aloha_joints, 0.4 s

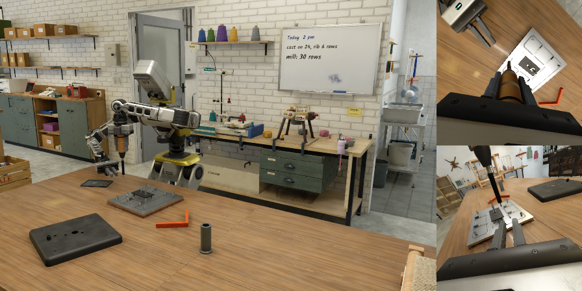R joints 48 44 -79 105 -32 7 -92, 447 15 101, 36 92 -16, 93 -37 -2, 14. L joints 103 29 -86 90 101 -100 84, 462 105 251, 0 0 -100, -36 93 0, 35. Torso joints 352. Base. Camera 1593 1381 666, -82 -52 -24, -54 84 0
[1.792, 0.498, -1.501, 1.570, 1.763, -1.746, 1.462, 0.32, 0.836, 0.767, -1.372, 1.840, -0.553, 0.119, -1.601, 0.13, 0.352, 0.000, 0.000, 0.000]

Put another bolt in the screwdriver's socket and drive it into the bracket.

[1.748, 0.745, -1.528, 1.655, 1.712, -1.726, 1.291, 0.00, 1.143, 0.867, -1.734, 2.024, -0.385, -0.196, -1.438, 0.13, 0.352, 0.000, 0.000, 0.000]
